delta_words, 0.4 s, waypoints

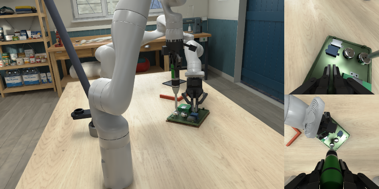R 130 275 1012, 1 100 1, 16 1 -99, 37. L 221 463 1032, -11 81 -58, -98 0 19, 6. Camera 1265, -2 34 94, 100 7 0

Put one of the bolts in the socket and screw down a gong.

R left 1 down 2 tipaway 0 close 9 L down 3 tipaway 0 open 2
